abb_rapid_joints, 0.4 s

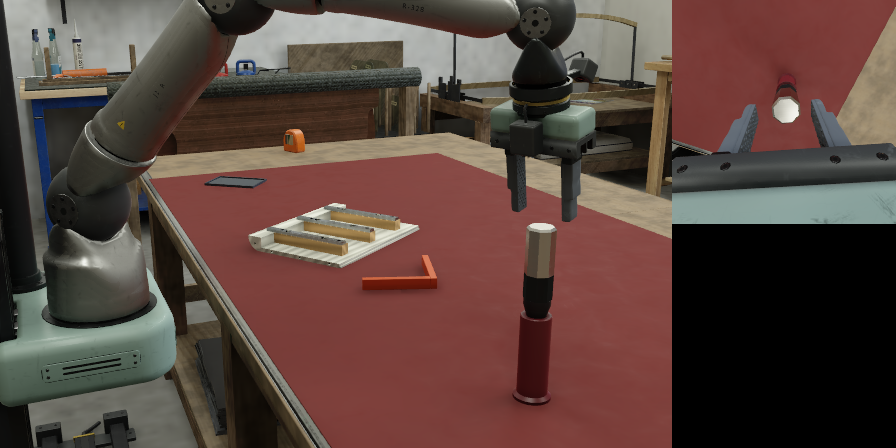R joints 44 36 5 65 6 75 -66, 537 -389 253, 15 8 -99, 42 -91 -1, 56. Torso joints 430. Base. Camera -27 -1149 496, 35 90 -28, 93 -37 -2
MoveAbsJ [44.1,36.3,4.9,64.6,6.3,75.5,-66.5], vmax, fine, tool0;
g_MoveTo 56.2;
Set_torso [429.7];
Set_base [0.0,0.0,0.0];

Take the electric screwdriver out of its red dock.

MoveAbsJ [44.1,36.5,4.9,65.0,6.3,74.9,-66.6], vmax, fine, tool0;
Set_base [-0.1,0.3,0.0];
